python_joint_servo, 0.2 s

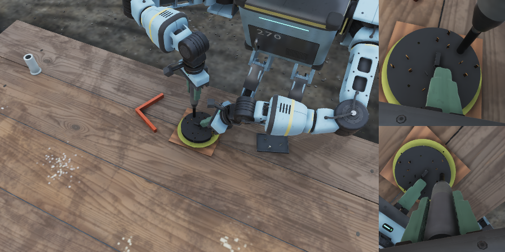R joints 128 47 -92 117 -84 91 102, 450 -199 176, 1 -1 -100, -53 -85 0, 31. L joints 98 11 -86 90 80 -48 -16, 472 -148 54, 0 -68 -74, -100 0 0, 0. Torso joints 369. Base. Camera 1141 148 1068, -51 -27 -82, -44 90 -3
right.servo_j([2.237, 0.824, -1.611, 2.048, -1.460, 1.590, 1.785])
right.gripper.move(0.031)
left.servo_j([1.716, 0.195, -1.504, 1.566, 1.392, -0.837, -0.281])
left.gripper.move(0.000)
torso.move(0.369)
base.move(0.000, 0.000, 0.000)

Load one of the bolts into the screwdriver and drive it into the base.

right.servo_j([2.228, 0.827, -1.615, 2.048, -1.465, 1.579, 1.785])
right.gripper.move(0.000)
left.servo_j([1.713, 0.191, -1.510, 1.556, 1.393, -0.841, -0.285])
